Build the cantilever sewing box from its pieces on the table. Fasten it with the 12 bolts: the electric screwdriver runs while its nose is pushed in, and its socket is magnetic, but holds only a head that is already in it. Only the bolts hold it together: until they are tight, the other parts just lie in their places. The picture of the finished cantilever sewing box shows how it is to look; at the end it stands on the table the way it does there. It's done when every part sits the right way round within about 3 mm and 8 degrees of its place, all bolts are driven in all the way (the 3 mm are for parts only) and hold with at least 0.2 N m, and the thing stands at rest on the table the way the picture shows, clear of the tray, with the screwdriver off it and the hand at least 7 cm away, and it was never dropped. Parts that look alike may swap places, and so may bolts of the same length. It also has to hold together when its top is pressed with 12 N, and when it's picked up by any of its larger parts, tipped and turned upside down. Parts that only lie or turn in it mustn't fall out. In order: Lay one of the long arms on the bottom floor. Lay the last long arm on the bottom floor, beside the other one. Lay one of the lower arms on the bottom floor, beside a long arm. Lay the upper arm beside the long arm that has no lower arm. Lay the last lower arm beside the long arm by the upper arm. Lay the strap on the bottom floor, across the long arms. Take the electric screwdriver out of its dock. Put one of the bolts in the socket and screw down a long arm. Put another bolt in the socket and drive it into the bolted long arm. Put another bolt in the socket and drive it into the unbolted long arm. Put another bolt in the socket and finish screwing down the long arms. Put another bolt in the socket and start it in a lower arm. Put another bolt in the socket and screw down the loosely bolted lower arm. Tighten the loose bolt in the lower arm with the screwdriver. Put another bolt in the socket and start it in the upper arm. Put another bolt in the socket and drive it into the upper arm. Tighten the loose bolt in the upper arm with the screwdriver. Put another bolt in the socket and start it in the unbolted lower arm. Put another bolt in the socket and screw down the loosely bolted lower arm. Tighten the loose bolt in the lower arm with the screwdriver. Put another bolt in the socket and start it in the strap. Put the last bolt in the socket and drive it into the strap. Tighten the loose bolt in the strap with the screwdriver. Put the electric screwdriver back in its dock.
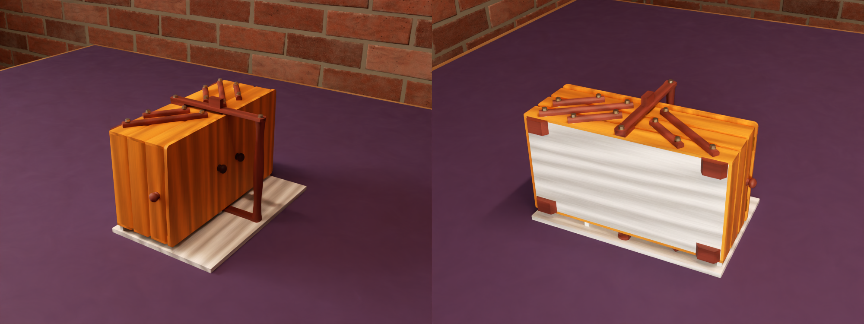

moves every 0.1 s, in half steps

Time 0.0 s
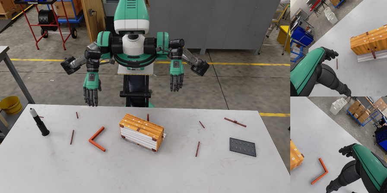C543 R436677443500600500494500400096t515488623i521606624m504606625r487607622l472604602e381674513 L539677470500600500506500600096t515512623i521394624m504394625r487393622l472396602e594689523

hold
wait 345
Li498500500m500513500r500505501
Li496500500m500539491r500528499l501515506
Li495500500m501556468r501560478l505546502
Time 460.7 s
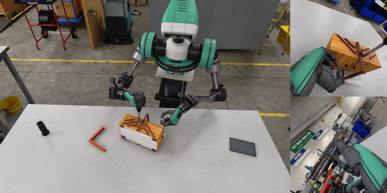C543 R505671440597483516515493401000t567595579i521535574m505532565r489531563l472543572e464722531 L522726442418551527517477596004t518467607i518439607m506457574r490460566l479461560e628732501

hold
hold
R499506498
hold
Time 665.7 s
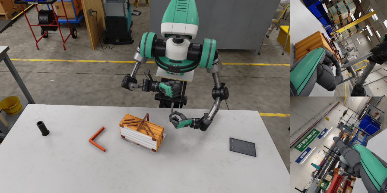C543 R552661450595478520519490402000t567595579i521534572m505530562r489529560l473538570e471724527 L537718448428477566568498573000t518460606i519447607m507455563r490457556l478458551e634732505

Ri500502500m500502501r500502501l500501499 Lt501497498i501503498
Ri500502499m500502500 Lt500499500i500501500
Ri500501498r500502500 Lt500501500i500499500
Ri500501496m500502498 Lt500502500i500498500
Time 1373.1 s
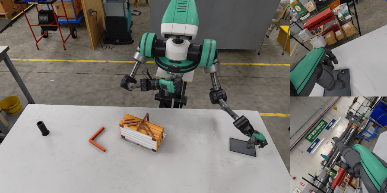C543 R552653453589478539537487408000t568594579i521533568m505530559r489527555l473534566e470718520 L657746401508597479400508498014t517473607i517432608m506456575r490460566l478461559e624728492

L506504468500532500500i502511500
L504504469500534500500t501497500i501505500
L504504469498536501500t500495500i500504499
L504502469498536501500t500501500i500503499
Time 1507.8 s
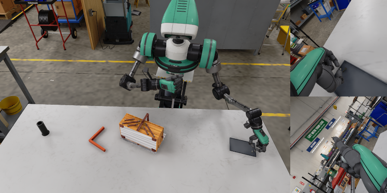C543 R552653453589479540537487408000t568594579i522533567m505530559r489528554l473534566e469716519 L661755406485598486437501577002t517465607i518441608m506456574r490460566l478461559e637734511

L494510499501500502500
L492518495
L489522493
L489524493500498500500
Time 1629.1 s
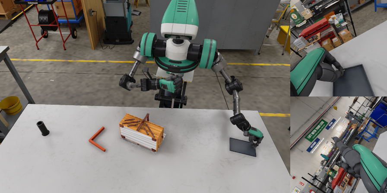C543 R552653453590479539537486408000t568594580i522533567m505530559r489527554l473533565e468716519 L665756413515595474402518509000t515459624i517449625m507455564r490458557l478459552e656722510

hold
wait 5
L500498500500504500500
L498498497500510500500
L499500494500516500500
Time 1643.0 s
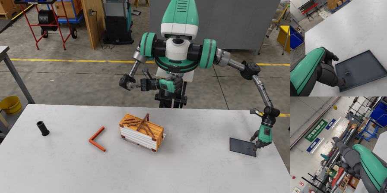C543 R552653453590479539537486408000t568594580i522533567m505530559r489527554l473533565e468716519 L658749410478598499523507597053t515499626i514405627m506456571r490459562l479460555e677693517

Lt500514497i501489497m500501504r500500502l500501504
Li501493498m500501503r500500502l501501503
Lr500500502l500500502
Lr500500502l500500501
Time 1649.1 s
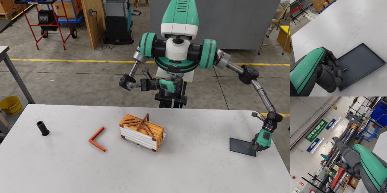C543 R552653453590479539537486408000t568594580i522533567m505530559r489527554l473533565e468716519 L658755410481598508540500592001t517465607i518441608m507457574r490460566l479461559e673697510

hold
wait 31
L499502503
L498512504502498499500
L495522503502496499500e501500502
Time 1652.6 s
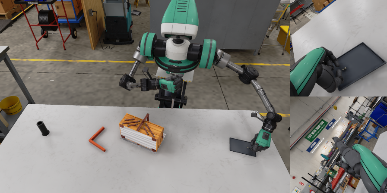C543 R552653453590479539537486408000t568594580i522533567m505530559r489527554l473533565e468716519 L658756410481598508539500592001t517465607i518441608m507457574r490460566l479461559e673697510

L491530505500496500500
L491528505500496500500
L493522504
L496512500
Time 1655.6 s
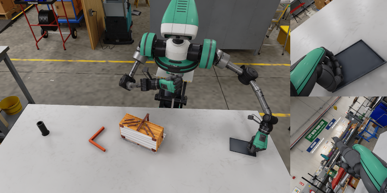C543 R552653453590479539537486408000t568594580i522533567m505530559r489527554l473533565e468716519 L657761411481598508537500593000t518460604i519446606m507455563r490457556l478458551e673698511

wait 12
L501502502t500497499i501503499
Ri500501496r500502497 L501490502t500496499
Ri500501497m500502499 L495478503501500502500i501504499
Rr500501498l500501497 L479462508501500506500
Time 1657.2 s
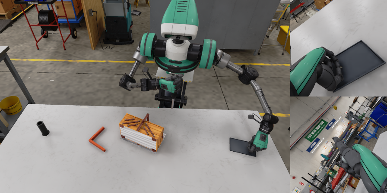C543 R552653453590479539537486408000t568594580i521533567m505530559r489527554l473533565e468716519 L656760411481598508537500593000t518460605i520446607m507455563r490457556l478458551e673697511

L459456514505500511500t500496498i500505498
Ri500501497 L435456521507500519500t500495498
L421462525510500524500
Ri500501498 L416466528512500528500
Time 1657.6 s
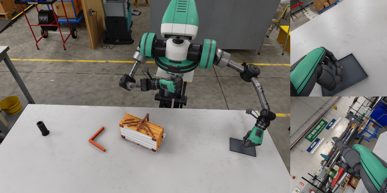C543 R552653453590479539537486408000t568594580i521533567m505530559r489527555l473533566e468716519 L644751415469594512537500593000t518460606i519447607m507455563r490457556l478458551e675694513

L415464529511500529500i501505497e504498510
L415466529511500529500
L413466530511500529500
Rr500501498 L412470529511500529500
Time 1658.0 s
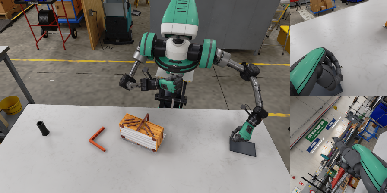C543 R552653453590479539537486408000t568594580i521533568m505530559r489527555l473533566e468716519 L625744421451585519536500593000t518459606i519447607m507455563r490457556l478458551e676695515

L412470529511500529500
L412472529512500530500e495518503
L410474530513500532500
L410476530513500532500
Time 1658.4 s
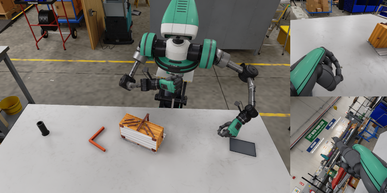C543 R552653453590479539537486408000t568594580i521533568m505530559r489527555l473534566e468716519 L606738427435571526537500593000t518459606i519447607m507455563r490457556l478458551e675699516

L409476528513500532500
L410480530514500534500
L409480528512498535500
L408480526513498537500
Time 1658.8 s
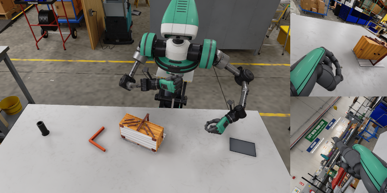C543 R552653453590479539537486408000t568594580i521533568m505530559r489527555l473534566e468716519 L586732433420551531536500593000t518459606i519447607m507455563r490457556l478458551e670707517

R501502502 L406480527514500538500e465550500
R500508500 L406482527515500540500
R500516500498502501500 L409482528516498542500
R500526500500506500500 L409482528517498546500
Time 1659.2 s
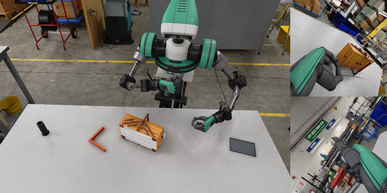C543 R552655453590479539536486408000t568594580i521533568m505530559r489527555l473534566e469717520 L566728439409523535536500593000t518459606i519447607m507455563r490457556l478458551e662719517

R502530499501506502500 L408480526517498546500
R502528499499504503500 L410480525517500546500
R500518500498504501500 L418482523515500540500
R500508500 L430486520511500526500
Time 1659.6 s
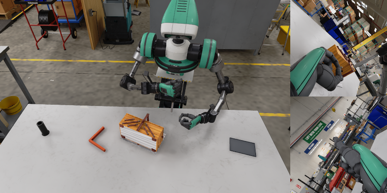C543 R552660453591479535533486407000t568594580i521533568m505530559r489527555l473534566e469720523 L547722444407489536536500593000t518459606i519447607m507455563r490457556l478458551e645733521

L443488519506498513500e468518501
L460492515
L472496512
hold
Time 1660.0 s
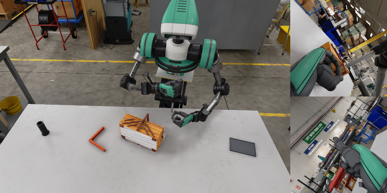C543 R552661452591479535533486406000t568594580i521533568m505530559r489527555l473534566e469720523 L538720447408482535535500594000t518459606i519447607m507455563r490457556l478458551e640736521

L497498502
hold
L501498502t501495497
hold
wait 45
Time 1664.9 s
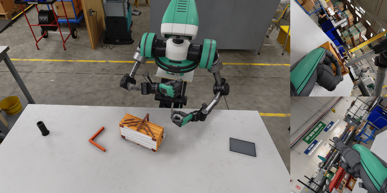C543 R552661452591479535533486406000t568594580i521533568m505530559r489527555l473534566e469720523 L538720447408483535535500594000t518459606i519447607m507455563r490457556l478458551e641736520

L501498502498496501500
L499496503498490501500
L499494503498486501500
L499494503500484500500
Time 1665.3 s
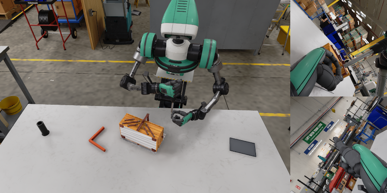C543 R552661452591479535533486406000t568594580i521533568m505530559r489527555l473534566e469720523 L538719447406482528528501596000t518459606i519447607m507455563r490457556l478458551e641736523

L499494503500484500500
L500494504500488500500
L499494503500492500500
hold
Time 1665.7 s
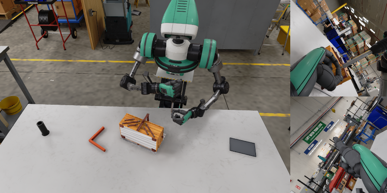C543 R552661452591479535533486406000t568594580i521533568m505530559r489527555l473534566e469720523 L537718447404483520521501598000t518459606i519447607m507455563r490457556l478458551e642736526

hold
hold
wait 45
Lt502495498
hold
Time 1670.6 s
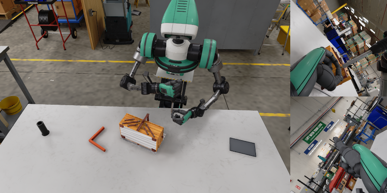C543 R552661452591479535533486406000t568594580i521533568m505530559r489527555l473534566e469720523 L537718447404483520521501598000t518459606i519447607m507455563r490457556l478458551e642736526

hold
L500496500
L500492500
L498492501
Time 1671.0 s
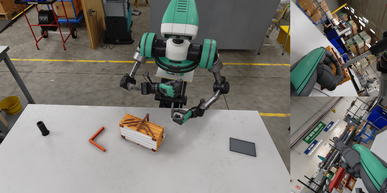C543 R552661452591479535533486406000t568594580i521533568m505530560r489527555l473534566e469720523 L537718447404483520521501598000t519459606i519447607m507455563r490457556l478458551e642736525

hold
R501500502 L501496502499500503500t500495497
hold
hold
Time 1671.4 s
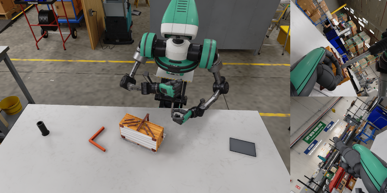C543 R552661453591479535533486406000t568594580i521533568m505530560r489527555l473534566e469720523 L537717447404482521521501598000t519459606i519447607m507455563r490457556l478458551e641736526

L500498500
hold
L500500500
L500502500
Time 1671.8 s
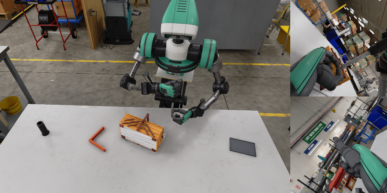C543 R552661453591479535533486406000t568594580i521533568m505530560r489527555l473534566e469720523 L537717447404482521521502598000t519459606i519447607m507455563r490457556l478458551e641736526

L500504500
hold
hold
L501502502
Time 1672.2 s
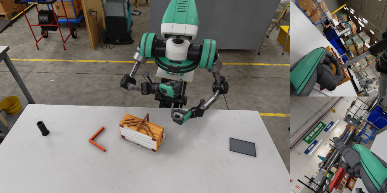C543 R552661452591479535533486407000t568594580i521533568m505530560r489527555l473534566e469720523 L537718447404482520521502598000t519459606i519447607m507455563r490457556l478458551e641737526

hold
hold
hold
hold
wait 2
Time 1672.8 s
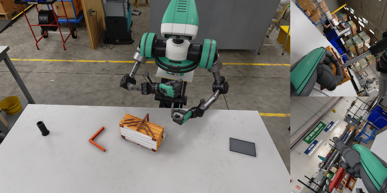C543 R552661453591479535533486407000t568594580i521533568m505530560r489527555l473534566e469720523 L537718447404482520521501598000t519459606i519447607m507455563r490457556l478458551e641737526

hold
Li501506496
hold
hold
hold
Lt499496497
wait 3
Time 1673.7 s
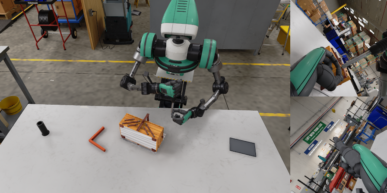C543 R552661453591479535533486406000t568594580i521533568m505530560r489527555l473534566e469720523 L537718447404482520521501598000t518460606i519447607m507455563r490457556l478458551e641737526

hold
hold
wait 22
Ri500502500m500502502r500502502l500501500 Lt500497499i501504498
Rm500502501r500502501 Lt500499499i500501499
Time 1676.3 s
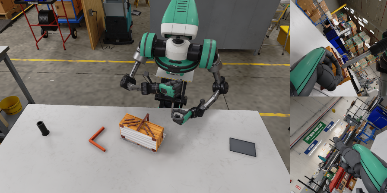C543 R552661453591479535533486406000t567594580i521534569m505530561r489528556l473534567e469720523 L537718447404482520521501598000t518460606i519447607m507455563r490457556l478458551e641737526

Ri500502499m500502500 Lt500501500i500499500
Rm500502499r500502500 Lt500502500i500498500
Ri500502497r500502499l500501498 Lt500503500i500497500
Ri501500493m500503496r500501493l500500494 Lt500503500i500497500
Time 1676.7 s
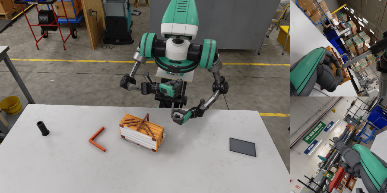C543 R552661453591479535533486406000t567594580i521534569m505530561r489528557l473534567e469720523 L537718447404482520521501598000t518462606i519445607m507455563r490457556l478458551e641737526

Lt500505500i499495500m500501502r500501502l500501501
Li499495500m500501506r500501504l501502503
Lt499503501l501502505
Lm500500506r500501506
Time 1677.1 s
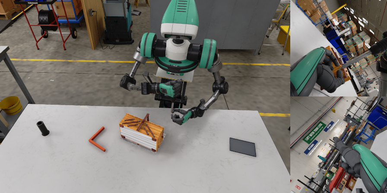C543 R552661453591479535533486406000t567594580i522533567m505530559r489527554l473533565e469720523 L537718447404482520521501598004t518467606i518439607m507456568r490458560l479461555e641737526

R500496500 L503500501i500499501m499500506
R501488502 L512502497m499500502r500501505l500500502
R497480499 L521504492498502497500m500500502r500500502
R483478492 L519504474492502486500m500500502r500500502l500500502
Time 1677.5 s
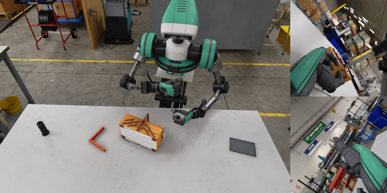C543 R552658452591479535533486407000t567594580i522533567m505530559r489527554l473533565e469719523 L540719446404484521521502598005t517467607i518438608m506456572r490459565l479461557e642736527

R463482483 L509504457483504473500l500500502
R440492471 L492502441475506464500
R424502460 L481502434471506457500e523444392
R417504457 L477500432469506453500
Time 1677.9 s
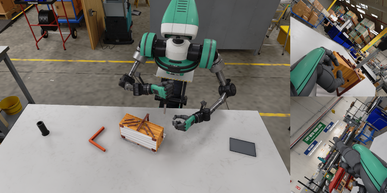C543 R539657445591479535532486406000t567594580i522533567m505530559r489527554l473533565e467717521 L538721434404514526527513595005t517467607i518438608m506456574r490459566l479461559e646729510

R417502460 L480500433469506453500
R417502460 L479502435469506453500
R417502460e488472484 L479502440471504457500
R418504459 L482502452476504465500
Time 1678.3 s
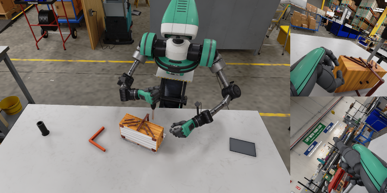C543 R521658437591479535533486406000t567594580i522533567m505530559r489527554l473533565e466713519 L534722420415547523537523590005t517467607i518438608m506456574r490459566l479461559e644718492

R418504459 L488502470484502477500
R421502459 L496500486490500487500
R427502465498500501500 L500498496
R444506474
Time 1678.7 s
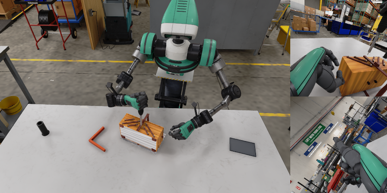C543 R505660428591479535533486407000t567594580i522533567m505530559r489527554l473533565e465705513 L533723417419555521540525588005t517467607i518438608m506456574r490459566l479461559e642715487

R463512483
R483516492
R496516498
R501510502
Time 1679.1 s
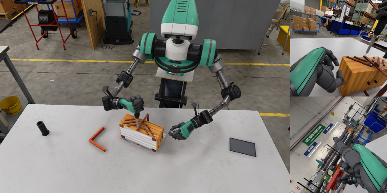C543 R502663426591479535533486407000t567594580i522533567m505530559r489527554l473533565e465703511 L533723417419555521540525588005t517467607i518438608m506456574r490459566l479461559e642715487

hold
hold
hold
hold
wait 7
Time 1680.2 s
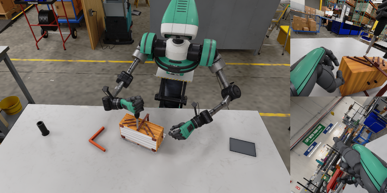C543 R502663427591479535533486407000t567594580i522533567m505530559r489527554l473533565e465703512 L533723417419555521540525588005t517467607i518438608m506456574r490459566l479461559e642715487

hold
hold
hold
hold
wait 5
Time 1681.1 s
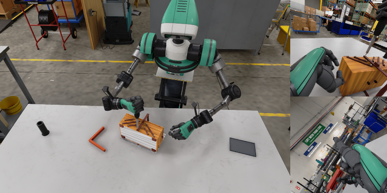C543 R502663427591479535533486407000t567594580i522533567m505530559r489527554l473533565e465703512 L533723417419555521540525588005t517467607i518438608m506456574r490459566l479461559e642715487

hold
hold
hold
hold
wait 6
